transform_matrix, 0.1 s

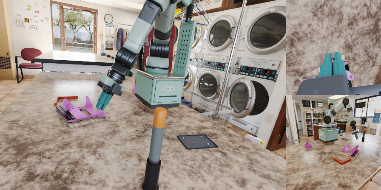R 388 225 128, 44 0 -90, 87 24 42, 6. Camera 500 835 371, -42 -86 -28, -91 41 10
matrix: -0.217 0.873 0.437 0.388 0.970 0.241 0.000 0.225 -0.105 0.424 -0.899 0.128; gripper: 0.006

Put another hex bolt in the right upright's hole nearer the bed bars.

matrix: -0.216 0.894 0.393 0.421 0.954 0.279 -0.110 0.177 -0.208 0.351 -0.913 0.125; gripper: 0.000
